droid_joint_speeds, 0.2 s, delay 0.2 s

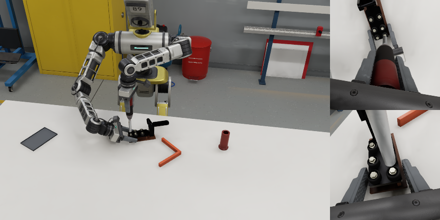R joints 48 20 -50 61 -72 78 -86, 483 -14 17, -24 85 -47, 96 26 0, 58. L joints 112 1 -108 62 -63 86 132, 500 -24 203, 0 0 -100, 97 -25 0, 33. Torso joints 326. Base. Camera 1684 150 1055, -81 -1 -59, -3 100 2

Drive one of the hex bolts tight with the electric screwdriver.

[0.00, 0.00, 0.00, 0.00, 0.00, 0.00, 0.00, 0.59, 0.00, 0.00, 0.00, 0.00, 0.00, 0.00, 0.00, 0.91, 0.000, 0.000, 0.000, 0.00]
